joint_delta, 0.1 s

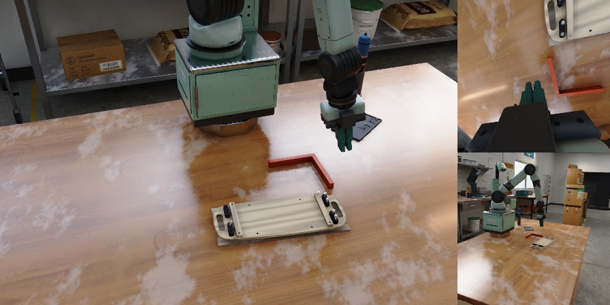R joints -22 41 8 123 16 7 22, 361 198 870, 8 18 -98, -17 -97 -19, 6. Camera 1178 -361 1541, -77 24 -59, 30 95 0

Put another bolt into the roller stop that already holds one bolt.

R575536502404503638494498
